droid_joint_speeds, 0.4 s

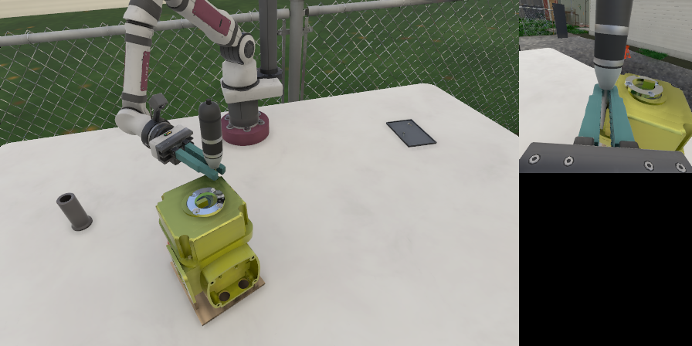R joints 48 44 111 57 98 -4, 435 -126 207, 75 64 -15, 65 -76 0, 10. Camera 866 -125 561, -74 15 -65, 22 97 -4

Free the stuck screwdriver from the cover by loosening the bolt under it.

[-0.02, 0.16, -0.42, -0.46, 0.27, 0.11, 1.00]
